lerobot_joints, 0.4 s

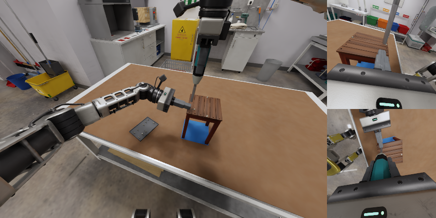R joints 114 27 -90 83 -69 104 -16, 462 -116 386, 0 0 -100, 96 -28 0, 34. L joints 64 16 -75 65 -35 61 -89, 464 -104 215, -29 -94 -17, -96 29 0, 0. Torso joints 413. Base. Head 0 44. Camera 123 0 530, 72 0 -70, 0 -100 0
{"right_j1.pos": 114.4, "right_j2.pos": 27.5, "right_j3.pos": -89.7, "right_j4.pos": 82.9, "right_j5.pos": -69.4, "right_j6.pos": 103.9, "right_j7.pos": -15.9, "right_grip.pos": 31, "left_j1.pos": 63.6, "left_j2.pos": 16.1, "left_j3.pos": -74.6, "left_j4.pos": 64.8, "left_j5.pos": -35.2, "left_j6.pos": 60.5, "left_j7.pos": -89.2, "left_grip.pos": 0, "t1.pos": 413.2, "forward.pos": 0.0, "left.pos": 0.0, "turn_left.pos": 0.0, "pan.pos": -0.1, "tilt.pos": 44.1}

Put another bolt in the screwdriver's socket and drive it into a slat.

{"right_j1.pos": 117.6, "right_j2.pos": 32.4, "right_j3.pos": -91.7, "right_j4.pos": 86.4, "right_j5.pos": -67.1, "right_j6.pos": 104.2, "right_j7.pos": -17.3, "right_grip.pos": 1, "left_j1.pos": 66.3, "left_j2.pos": 19.8, "left_j3.pos": -73.4, "left_j4.pos": 67.7, "left_j5.pos": -34.4, "left_j6.pos": 62.4, "left_j7.pos": -86.2, "left_grip.pos": 0, "t1.pos": 413.9, "forward.pos": 0.0, "left.pos": 0.0, "turn_left.pos": 0.0, "pan.pos": -0.1, "tilt.pos": 44.1}
